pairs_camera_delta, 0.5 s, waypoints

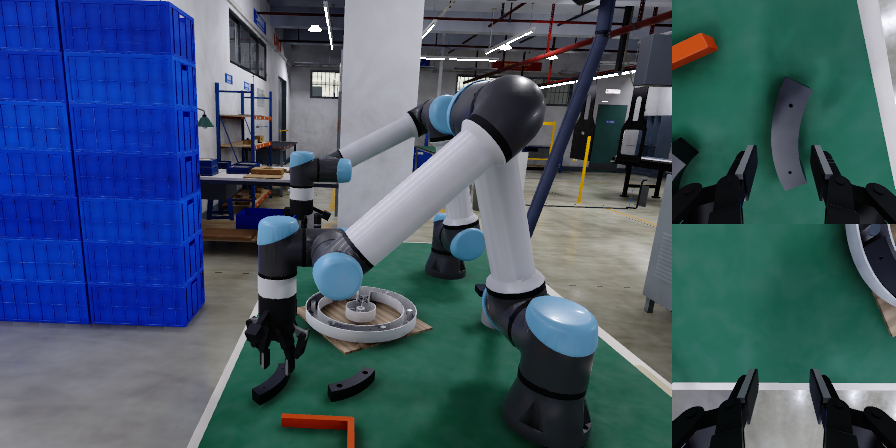R -115 65 1426, -3 97 23, -2 23 -97, 46. L -120 280 892, -3 97 23, -92 -12 37, 48. Camera 542, 3 -97 -23

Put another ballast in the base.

R: position x=+0 y=+0 z=+0 | L: position x=-2 y=+20 z=+3 rotation rx=+0.0 ry=+0.0 rz=-0.2
